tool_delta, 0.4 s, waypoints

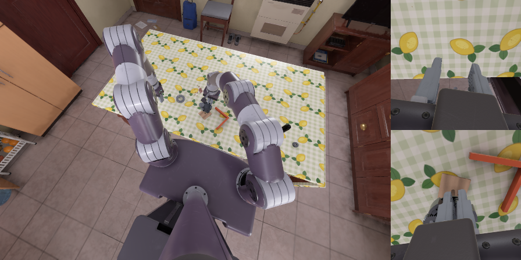R 103 755 508, 2 100 3, 90 -1 -44, 9. L -238 711 506, 0 100 1, 84 0 -54, 43. Base. Camera 874, 0 93 37, 100 0 0

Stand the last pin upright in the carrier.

R500499502500500500491 L500500500500500500500 B500500500
